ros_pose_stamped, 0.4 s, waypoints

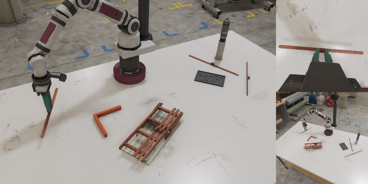R 138 -442 59, -1 -1 -100, -91 41 0, 17. Camera 1057 -483 827, -69 35 -63, 45 89 0
pose: {position: {x: 0.1379, y: -0.4415, z: 0.0587}, orientation: {x: 0.542, y: -0.840, z: 0.003, w: 0.005}}
gripper: {position: 0.0168}

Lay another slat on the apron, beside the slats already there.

pose: {position: {x: 0.2357, y: -0.3275, z: 0.0857}, orientation: {x: 0.448, y: -0.894, z: 0.002, w: 0.002}}
gripper: {position: 0.0110}
